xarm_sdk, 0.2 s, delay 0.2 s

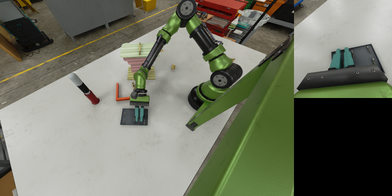R 178 360 795, -51 58 -63, 75 66 0, 13. Camera 28 452 1291, 36 -36 -86, -71 -71 0
arm.set_servo_cartesian([177.9, 359.6, 794.8, 179.8, -51.1, 131.6])
arm.set_gripper_position(116)

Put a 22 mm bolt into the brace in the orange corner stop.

arm.set_servo_cartesian([178.5, 359.2, 790.5, 179.6, -51.0, 131.7])
